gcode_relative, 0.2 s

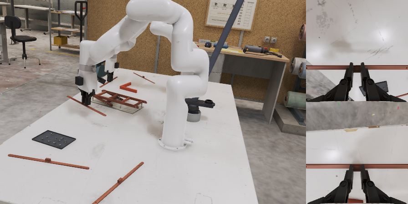R 620 -420 31, 2 0 -100, -7 -100 0, 17. L 509 236 104, 1 1 -100, -87 49 0, 17. Camera -17 1429 593, 15 -93 -35, -97 -20 10

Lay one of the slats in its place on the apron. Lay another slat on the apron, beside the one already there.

T1 G91 G1 X0.0 Y0.0 Z0.0 A0.0 B0.0 C0.0 S9.9
T2 G91 G1 X-14.3 Y-39.3 Z18.1 A-0.1 B0.1 C2.7 S9.0
